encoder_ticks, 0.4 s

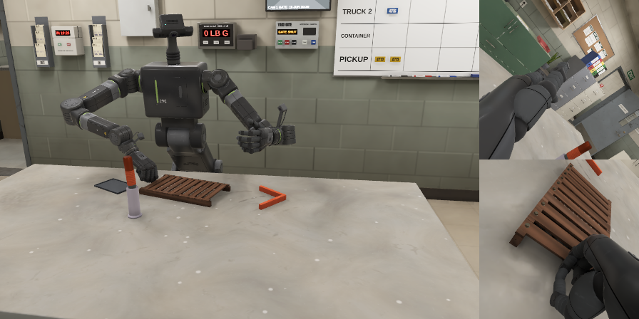R joints 76 29 -93 95 78 -43 -10, 456 9 10, 0 0 -100, 27 96 0, 0, tips 17 42 106, 19 51 107, 7 45 62, -10 43 56, -22 42 51. L joints 36 41 7 66 119 -60 13, 596 396 270, 23 -97 8, -97 -24 -8, 0, tips 64 -96 80, 23 -81 105, 5 -84 111, -13 -78 105, -32 -69 91. Torso joints 249. Base. Camera 1930 635 618, -94 -16 -31, -16 99 -1
2910,2375,985,3124,2935,1564,1940,0,17,42,106,19,51,107,7,45,62,-10,43,56,-22,42,51,2459,2512,2129,2796,3400,1362,2201,0,64,-96,80,23,-81,105,5,-84,111,-13,-78,105,-32,-69,91,249,0,0,2048

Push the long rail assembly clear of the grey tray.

2910,2352,987,3105,2932,1560,1945,0,19,51,101,21,43,103,7,44,63,-10,43,56,-21,42,51,2459,2512,2129,2796,3400,1361,2200,0,63,-96,80,23,-80,104,5,-83,110,-13,-78,105,-32,-69,91,249,0,0,2048
